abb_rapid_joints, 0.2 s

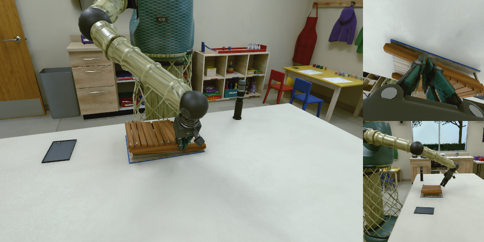R joints 77 6 71 56 110 90 -146, 755 66 71, -50 -11 -86, 25 -97 -3, 6. Torso joints 805. Base. Camera 1463 4 517, -89 8 -45, 8 100 2
MoveAbsJ [77.2,5.6,70.7,56.5,109.8,90.1,-146.2], vmax, fine, tool0;
g_MoveTo 6.2;
Set_torso [804.8];
Set_base [0.0,0.0,0.0];

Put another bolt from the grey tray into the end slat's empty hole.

MoveAbsJ [77.2,5.6,70.7,56.6,109.7,90.0,-146.1], vmax, fine, tool0;
g_MoveTo 0.5;
